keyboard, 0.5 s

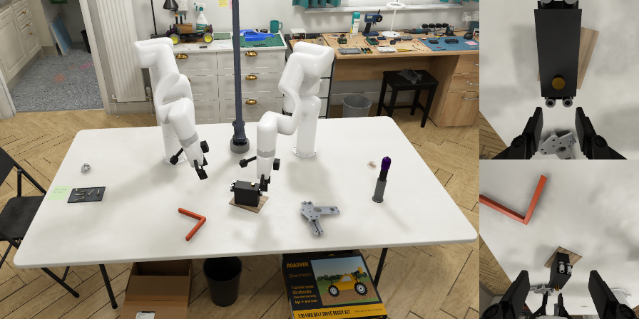R -164 982 1329, 29 96 2, -6 0 100, 80. L 89 1050 1322, 0 100 0, 26 0 97, 47. Camera 1938, -1 58 82, 100 2 0

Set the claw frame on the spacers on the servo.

R> x1 L> d7 r20 s2
